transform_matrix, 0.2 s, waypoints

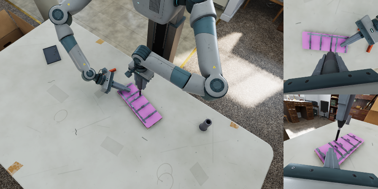R 462 111 32, -44 75 -49, 86 50 1, 0. L 443 191 151, -1 0 -100, 0 -100 0, 37. Base. Camera 890 502 1056, -39 -26 -88, -60 80 3
right matrix: -0.252 0.864 -0.436 0.462 0.422 0.504 0.754 0.111 0.871 0.006 -0.491 0.032; gripper: 0.000
left matrix: 1.000 -0.004 -0.010 0.443 -0.004 -1.000 -0.001 0.191 -0.010 0.001 -1.000 0.151; gripper: 0.037
base: 0.000 0.000 0.000

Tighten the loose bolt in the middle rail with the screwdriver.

right matrix: -0.254 0.864 -0.435 0.462 0.431 0.504 0.748 0.110 0.866 0.002 -0.501 0.027
left matrix: 1.000 -0.004 -0.009 0.443 -0.004 -1.000 0.000 0.191 -0.009 0.000 -1.000 0.151; gripper: 0.000
